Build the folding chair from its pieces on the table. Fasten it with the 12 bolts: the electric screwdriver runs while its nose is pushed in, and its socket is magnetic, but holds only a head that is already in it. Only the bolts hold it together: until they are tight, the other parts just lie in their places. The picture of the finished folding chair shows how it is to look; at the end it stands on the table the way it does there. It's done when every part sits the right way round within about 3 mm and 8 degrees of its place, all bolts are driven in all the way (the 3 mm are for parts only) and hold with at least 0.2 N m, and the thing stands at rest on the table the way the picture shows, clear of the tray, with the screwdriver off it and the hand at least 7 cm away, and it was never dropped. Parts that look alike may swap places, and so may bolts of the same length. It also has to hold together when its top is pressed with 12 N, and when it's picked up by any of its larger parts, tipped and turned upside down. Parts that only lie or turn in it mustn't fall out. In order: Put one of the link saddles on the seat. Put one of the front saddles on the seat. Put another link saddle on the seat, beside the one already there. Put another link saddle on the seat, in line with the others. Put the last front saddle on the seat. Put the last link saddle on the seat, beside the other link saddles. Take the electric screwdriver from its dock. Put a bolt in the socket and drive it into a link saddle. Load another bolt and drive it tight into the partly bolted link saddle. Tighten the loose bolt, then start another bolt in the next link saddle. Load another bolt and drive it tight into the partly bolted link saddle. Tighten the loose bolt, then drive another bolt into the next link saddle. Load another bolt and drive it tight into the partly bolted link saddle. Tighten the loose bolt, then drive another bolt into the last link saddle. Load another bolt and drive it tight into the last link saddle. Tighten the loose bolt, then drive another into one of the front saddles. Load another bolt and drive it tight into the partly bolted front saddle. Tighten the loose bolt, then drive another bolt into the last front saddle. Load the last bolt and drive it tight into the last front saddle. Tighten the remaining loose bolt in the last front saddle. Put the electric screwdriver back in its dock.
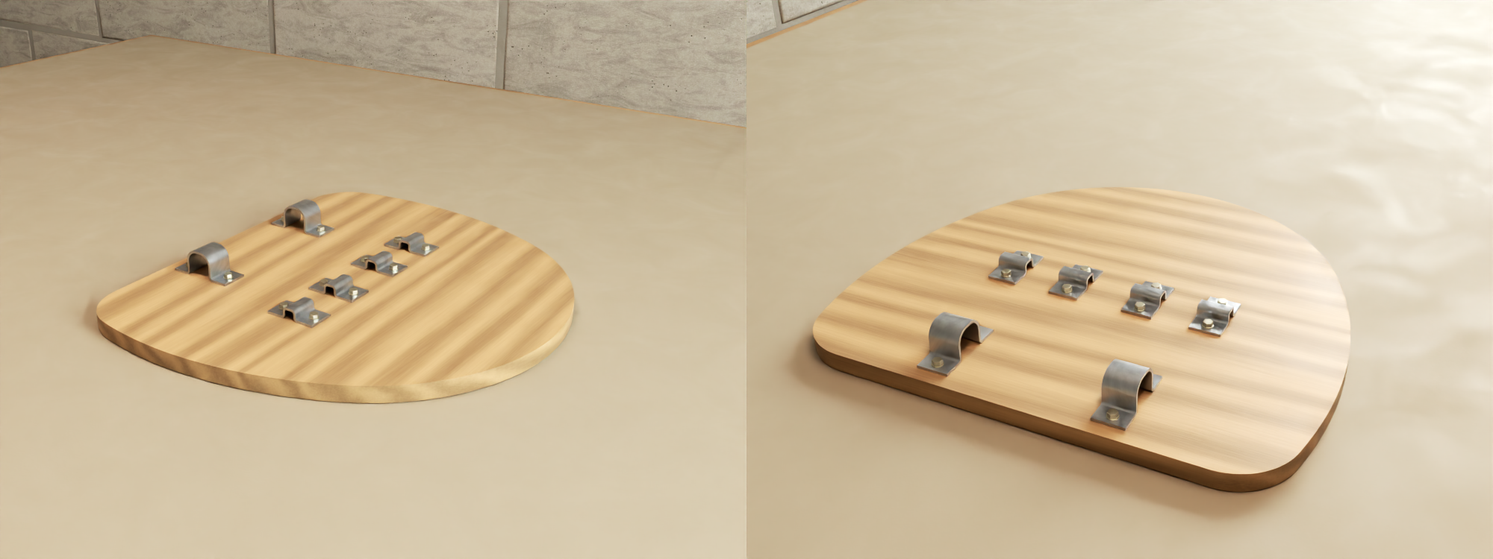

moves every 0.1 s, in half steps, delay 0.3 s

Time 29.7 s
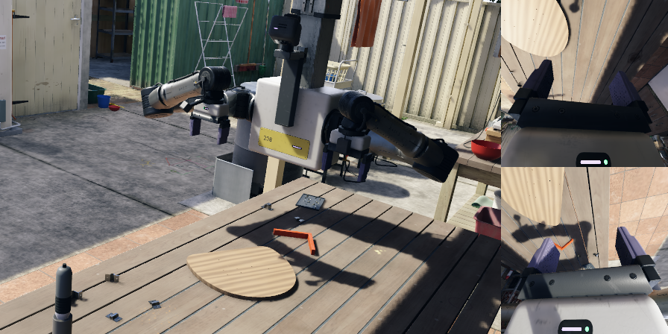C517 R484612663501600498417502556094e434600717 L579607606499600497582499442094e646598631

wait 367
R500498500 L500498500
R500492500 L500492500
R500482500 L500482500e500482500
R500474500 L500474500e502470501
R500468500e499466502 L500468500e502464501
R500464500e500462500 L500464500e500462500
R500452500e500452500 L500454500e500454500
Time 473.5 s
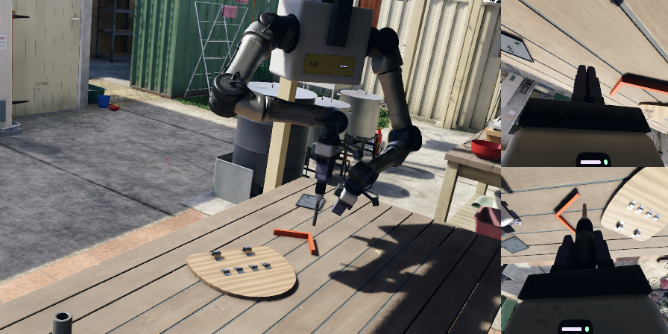C517 R577630667501600500451501413031e498577658 L605679713461588528473518405002e665616766

R577476574500520500500 L518480401496510542500
R578476572500518500500 L516484419495508536500
R573478569501518498500 L511488446495504526500
R559482558501514498500 L505492471496502515500
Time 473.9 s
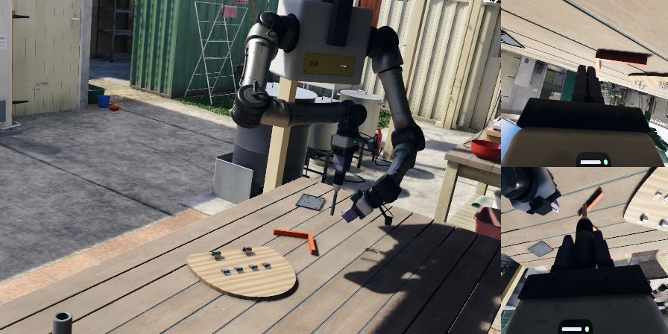C517 R593626683501600500438501422031e517583659 L608675690437571531461505408002e661612750

R540486540500510500500e556502510 L501498488
R521490521500506500500e535488497
R510494507
hold
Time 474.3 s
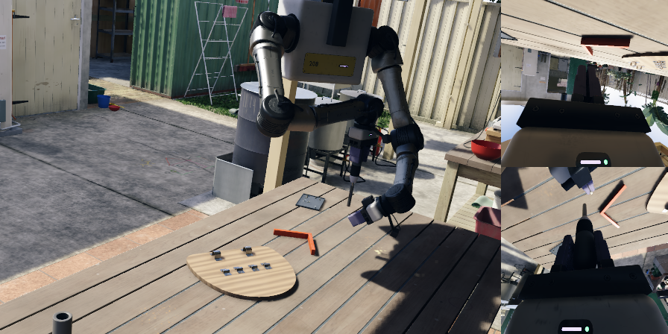C517 R606622696502600500430501429031e533587662 L610673682429563530459498409002e658610743

hold
hold
hold
hold
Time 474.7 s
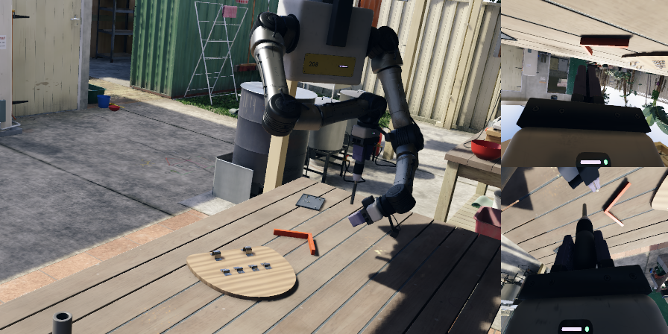C517 R607622697502600501429502429031e535586662 L610673682429563530459498409002e658611743

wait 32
R499500494500502500500
R498500486
R495502474500504500500
R491504463500504500500
R489506459500504500500
R489508461500504500500
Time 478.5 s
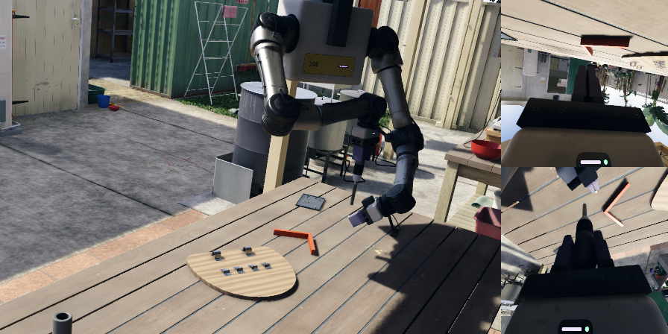C517 R607622695502600501428502430031e533585661 L610673682429563530459498409002e658611743

R493510472500504500500
R495512484
R498510493
R500506497 L500498500
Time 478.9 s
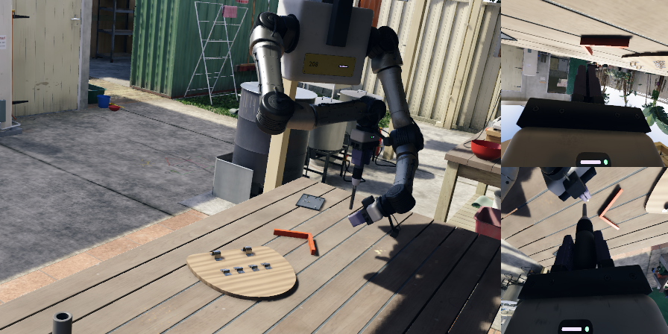C517 R604624687502600501426502433031e529584660 L610673682429563530459498409002e658611743

hold
hold
hold
hold
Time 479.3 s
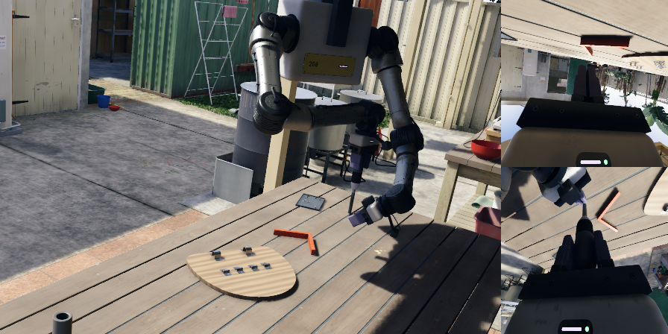C517 R604626685502600501426502433031e528585660 L610673682429563530459498409002e658611743

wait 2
R499500502
R500502503
hold
R500502500
hold
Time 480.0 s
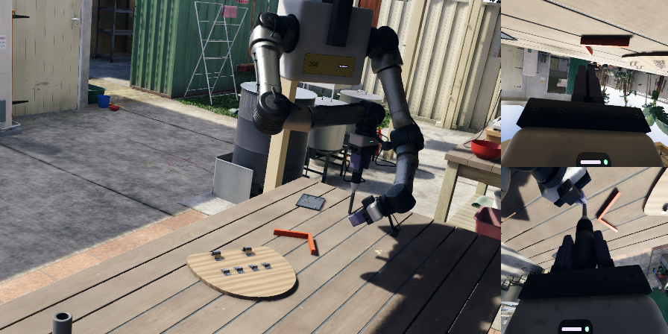C517 R604626686502600501426502433031e528585660 L610673682429563530459498409002e658611743

hold
R501500498
hold
R500500500
R499498502500496500500
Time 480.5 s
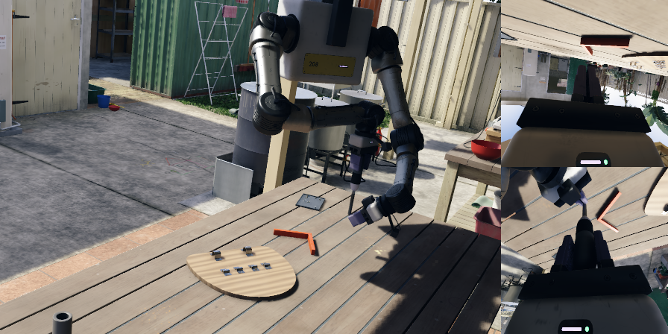C517 R604627686502600501426502433031e528585660 L610673682429563530459498409002e658611743

R499498502500476500500
R500498500500460500500
R501498498500492500500 L501500498500500500490
R500498500499536502500e501508506
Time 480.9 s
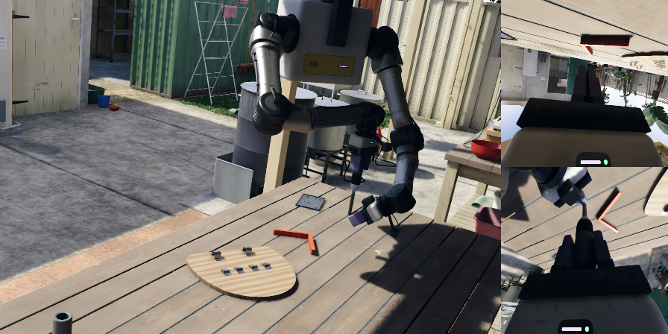C517 R604627686502600501428502431031e528585660 L610673682429563530459498409002e658611743

R502500501500556500500
R500500500500552500500
R500500500500512500500
R500500500500470500500 L500500500500500500504
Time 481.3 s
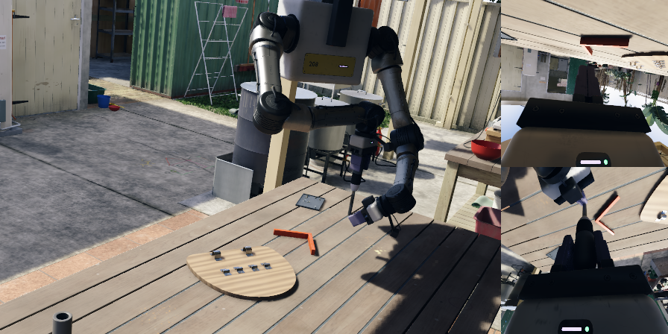C517 R604627686502600500425502434031e528586661 L610673682429563530459498409000e658610743

R501500498500468500500
R501500498500486500500
L500498500
hold
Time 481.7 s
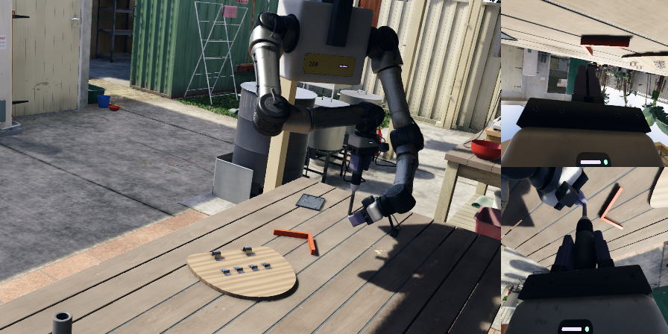C517 R604627686502600500424502435031e528586660 L610673682429563530459498409002e658611743

R500498500
R500500500500500500500
R500500500
hold
hold
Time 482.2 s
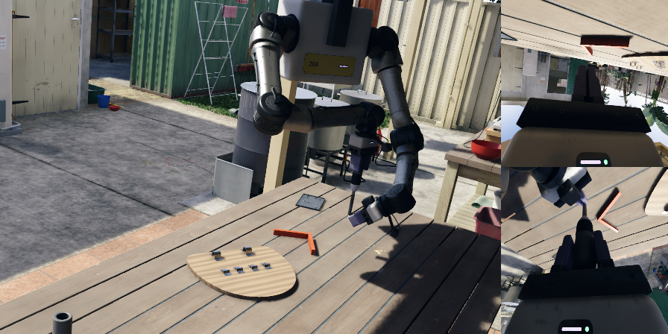C517 R604627686502600501426502433031e528585660 L610673682429564530459498409002e658611743

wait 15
L500500500500500500515
L500500500500500500510
hold
hold
hold
hold
R500494500 L504502498
R500486500 L514504495
R494482495500498500500 L526504492
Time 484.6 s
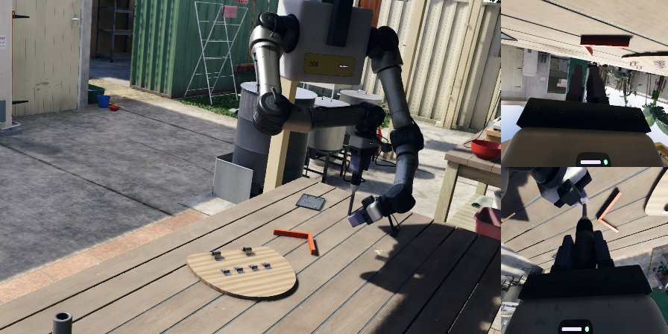C517 R604628686502600501426502433031e528586660 L610673682429563530459498409012e658611743

R482480484500496500500 L539504489503498500505
R462486468500492500500 L538508496508490496510
R440496449500486500500 L520510513517480491500
R425510440500482500500e412470483 L499512537528468483500
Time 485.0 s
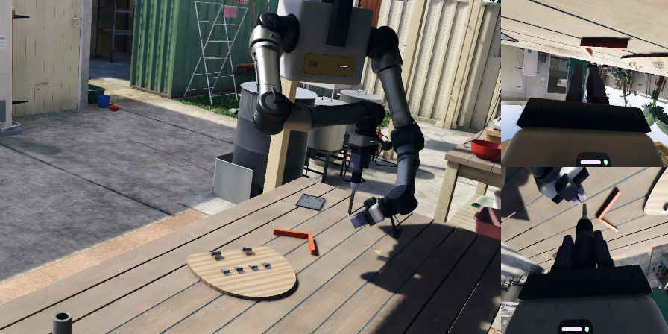C517 R603625685502600501426502432031e526584659 L614674681429563530459498409012e659609742

R419518435500480500500 L482512557534458478500
R418520432499478502500 L475512569538452476500
R418522432499478502500 L472510572541448476500
R417522434500480500500 L471510571541446476500
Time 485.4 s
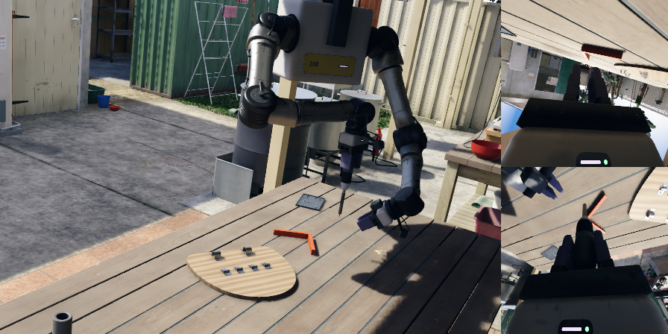C517 R590626674502600501434502425031e509578656 L617676686429565527477515404022e662612750

R415520433500480500500 L471510568540446478500
R417518434500480500500 L471512571540446480500
R419518435499480502500 L474514571539444482500
R419520435499480502500e440468512 L475514569539444482500
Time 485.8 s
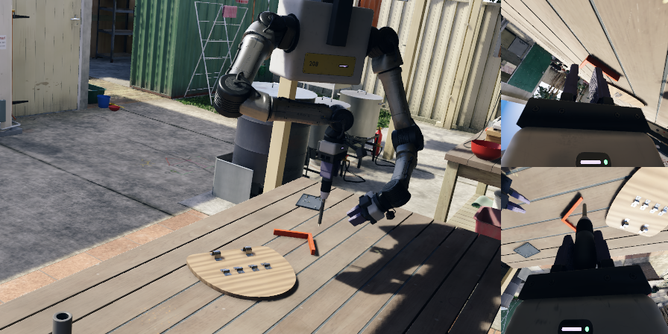C517 R572631660502600501447502415031e491573658 L612678702433571520519543412022e664616766

R415520433500478500500 L475512572539444482500
R413518429500478500500 L472510572538442484500
R413518429500480500500 L470510573538442484500
R415518430499480502500 L470508573537442485500
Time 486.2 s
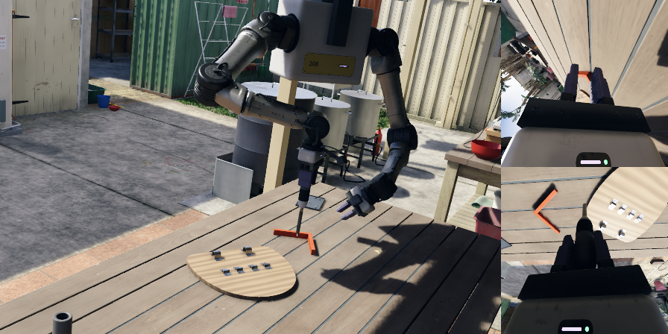C517 R554635646501600501460502408031e477567661 L606680719436576514557559443022e663618782

R415518430499480502500 L471508568534440486500
R417518434500480500500 L472508569534440486500
R423520439500480500500 L471508571535440487500
R436518446499482502500 L469504570534440488500
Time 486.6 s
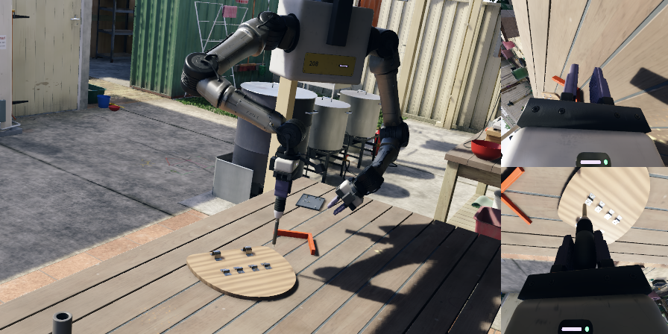C517 R536639630501600501475502403031e469563664 L599681735441580509579560489022e658619800

R455512460499488502500 L471502568533438490500
R475506476500494500500e500494497 L472502569532438492500
L469504570532438492500
R497498498 L469506570530438493500
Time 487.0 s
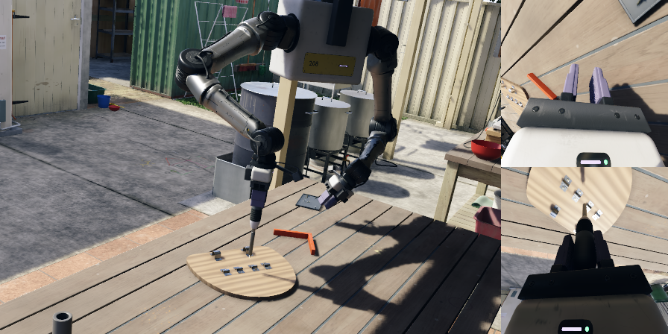C517 R520644617500600502489502401031e466562666 L592682750446584504578549540022e648616817

L469506570529436492500
R500498500 L471508571529436492500
L471512571529436495500
L472516569527438498500
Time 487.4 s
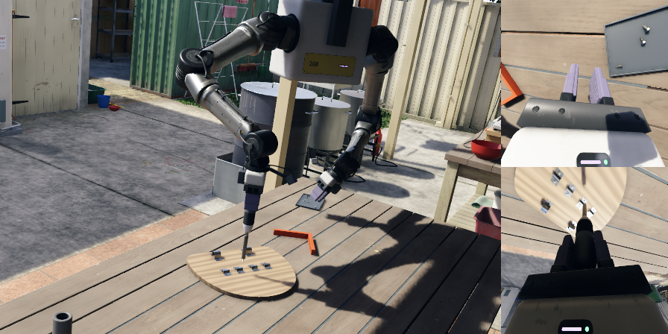C517 R518644616500600502490502401031e466561665 L585682765450587499552531580022e634610835

L472520567525440497500
L476520557521448496500
L482516539514462498500
L492510524508478499500
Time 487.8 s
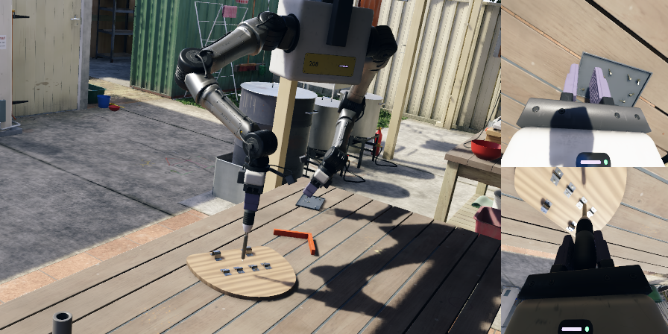C517 R518644616501600502490502401031e466561665 L578685779455589495510510599022e616600847

hold
hold
L500500497500500500500
hold
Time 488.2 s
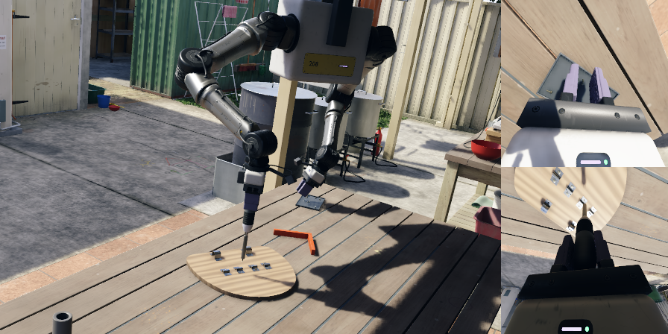C517 R518644616500600502490502401031e466561665 L575688787457590493485500599022e608595850

hold
hold
L500500500
hold
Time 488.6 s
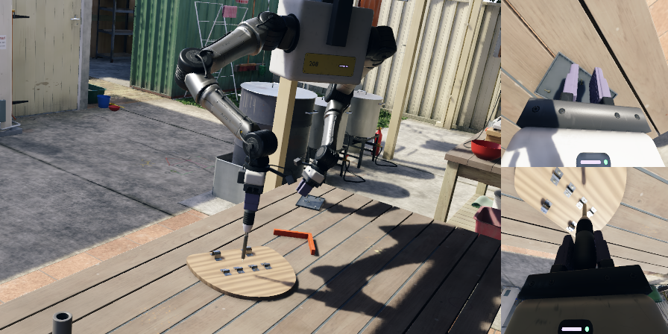C517 R518644616500600502490502401031e466561665 L575688786457590493485500599022e608595850

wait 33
R500500500 L500500500500500500494
R500504500 L500502500500498500500
R502510501 L500504500500496500500
R502518501 L501506498500494500494
R500524500 L501506498500492500500
R498524499 L502508497500490500500
R497520500 L501510498500488500500
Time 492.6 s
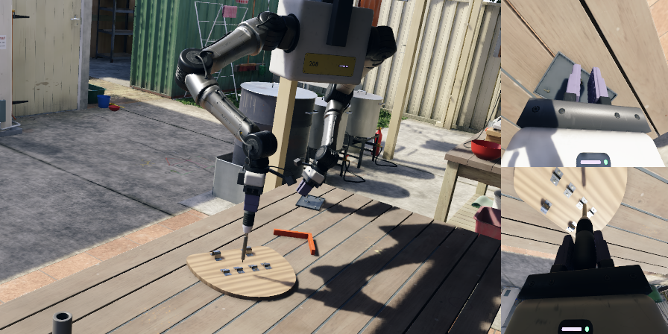C517 R518646616501600502490502401031e467563665 L575688787458590492483500599012e607595850

R498514499 L501510498500490500500
R501506498 L500510500500492500500
R501502498 L501510498498494499503
R500502500 L501510498500496500503
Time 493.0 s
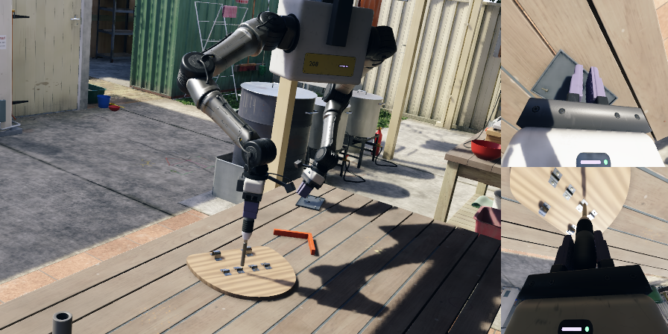C517 R518651616500600502490502401031e469565665 L575690786458590489476500597010e606595850

L501508498500498500503
R500500500 L501506498500500500496
R498500499 L500504500
R498502499 L500504500
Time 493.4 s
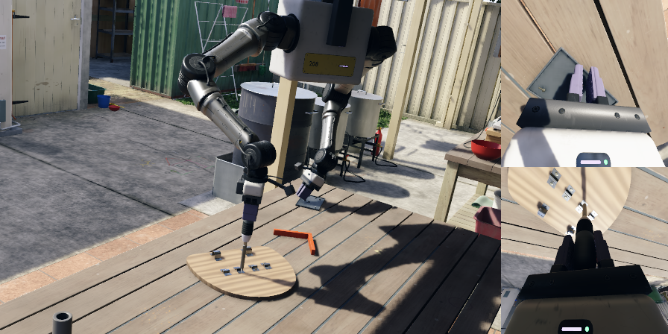C517 R518653616500600502490502401031e469565665 L575692786459590488472500596013e605596849

hold
R500500500 L501502498
R498500499 L501504498
hold
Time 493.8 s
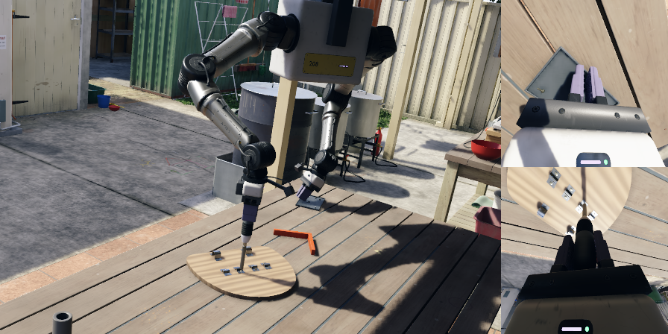C517 R518653616500600502490502401031e469566665 L575693786459590488472500596008e605596849

R500500500 L498502499
R500500500 L498502499500500500497
hold
hold
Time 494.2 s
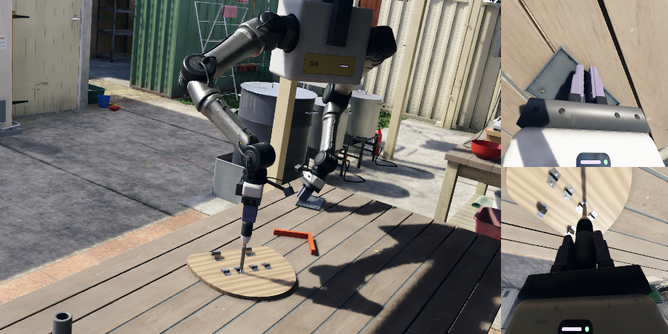C517 R518653616500600502490502401031e469566665 L576694786459590488472500596008e606596848

hold
L500502500500500500497
hold
hold
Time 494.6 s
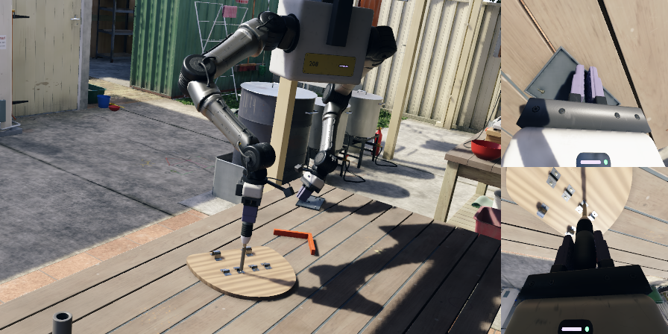C517 R518654616500600502490502401031e469566665 L576694786459590488472500596003e605596848

L500502500500500500504
hold
hold
hold
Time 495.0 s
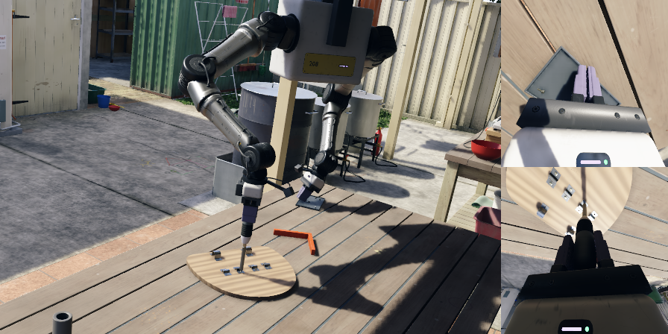C517 R518654616500600502490502401031e469566665 L576694786459590487472501596002e606596848

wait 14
R501500498
R501502498 L500498500
R500504500 L500492500
R500506500 L500484500
R500508500 L500478500
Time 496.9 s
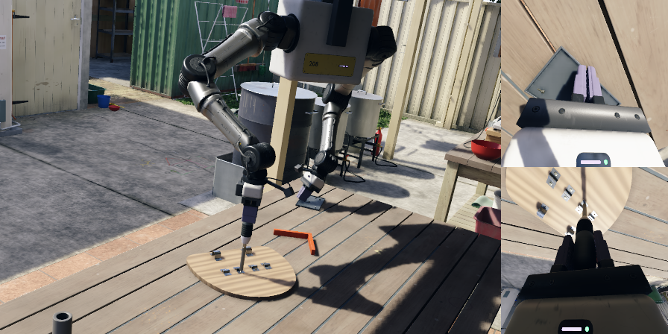C517 R518654616500600502490502401031e470566665 L576694786459590488472501596002e605596849

R500508500 L500472500
L499474502
R500508503 L500482500
L500490500
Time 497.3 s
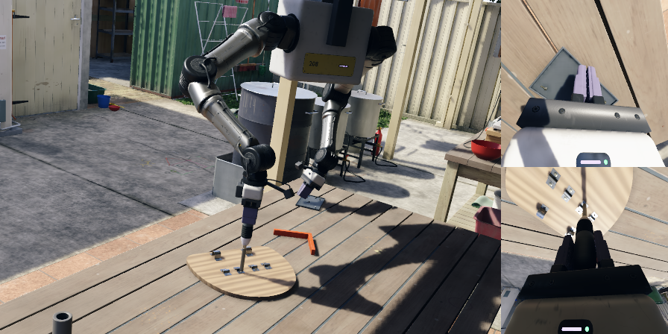C517 R518655616501600502490502401031e470567665 L576689786459590488472501596002e605594851

L500494500
R500506500
L500500500
hold
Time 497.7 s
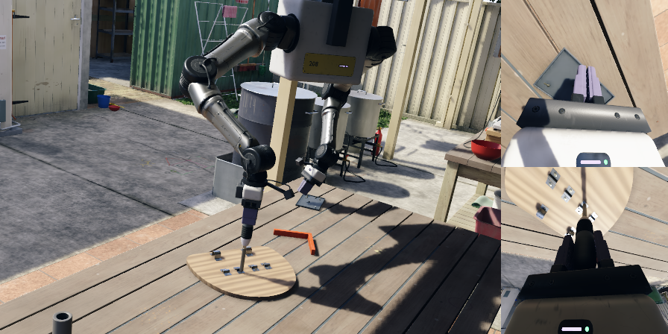C517 R518655616500600502490502401031e470567665 L575687786459590488472501596002e604592852

hold
hold
hold
hold
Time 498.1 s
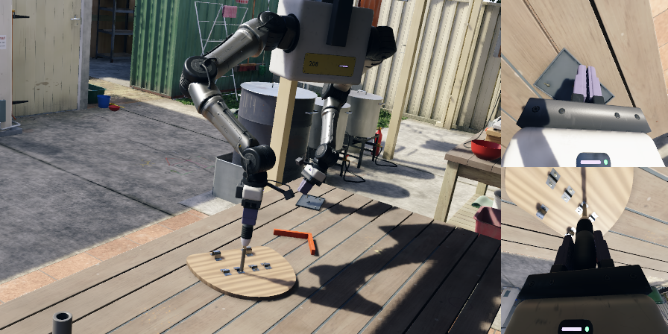C517 R518655616500600503490503401031e470567665 L575687786459590488472501596002e604592852

hold
R499490502
R499460502
R500442500
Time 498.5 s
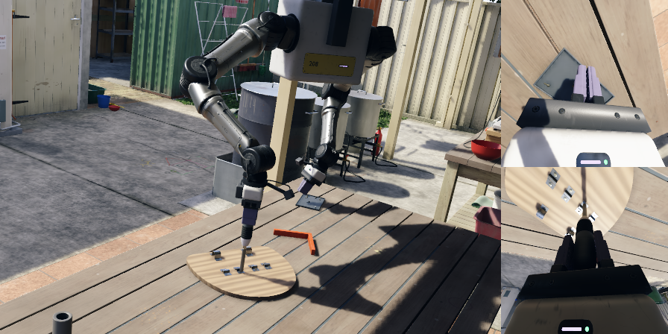C517 R518655616500600502490503401031e470567665 L575687786459590488472501596002e604592852

R500446497
R500468497
R500488500
hold
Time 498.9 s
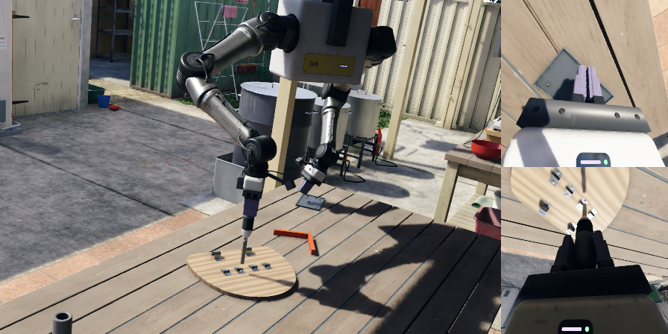C517 R518646616500600502490502401031e467563665 L575687786459590487472501596002e604592852

R500498500
hold
hold
hold
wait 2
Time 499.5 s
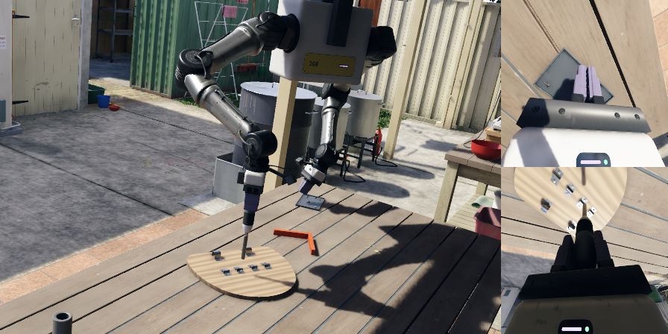C517 R518645616500600502490502401031e466562666 L575687786459590488472501596002e604592852

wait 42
L502498494498504499500
L506496482496512499500
L512494461490524500500
L521488436484540501500
L530486417480554500500
L532486406477562500500
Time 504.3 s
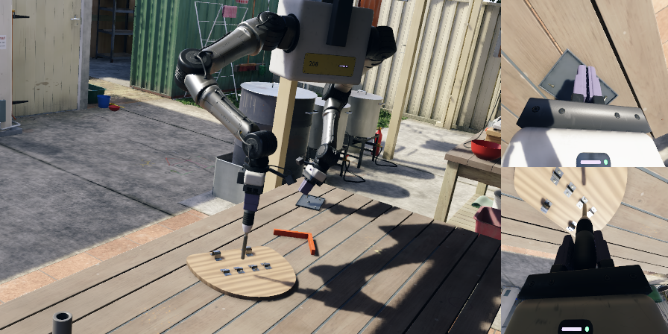C517 R518645616500600502490502401031e466562666 L577686782458590488481504598002e607595850

R505496504 L530488405474564501500
R513494513 L532490406473564502500
R528492526500502500500 L533494407473564502500
R547488544500504500500e505496494 L534494410472564504500
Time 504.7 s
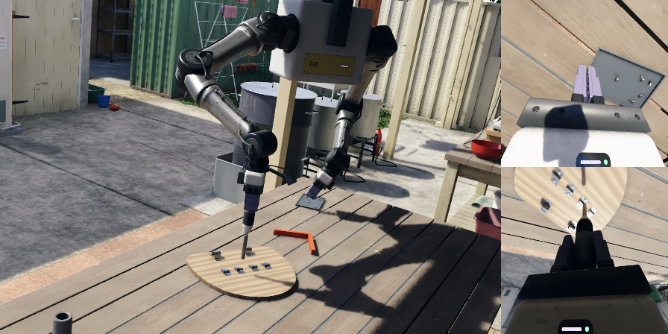C517 R519645616500600502490502401031e466562666 L583683764454589492524521595002e624608838

R565482560500504500500 L531494413471564505500
R576478568500504500500 L532492419471562505500
R581480572500506500500 L531492423471562508500
R579478571501506498500 L527492425470562510500
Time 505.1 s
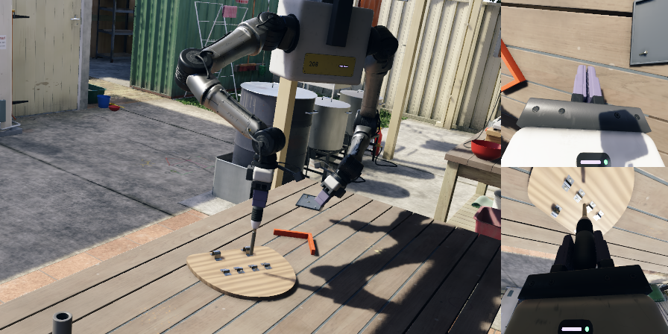C517 R528642625500600501488501401031e467562665 L591682746449586497563539567002e641618817

R577476571501504498500 L526492427467562510500
R575476570500504500500 L522490429467562510500
R578478572500506500500e547518481 L521488430467560510500
R578480572 L521488433466560512500
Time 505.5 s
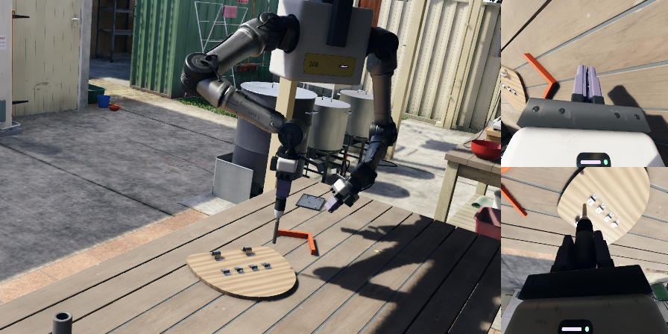C517 R545638640501600501484501401031e472565662 L598681730444583503581554523002e653621798

R579480571500504500500 L520490437465560513500
R581480572502506501500 L518488441463558515500
R584478574501506498500 L515486444463558515500
R584476574501504498500 L514486445462558516500
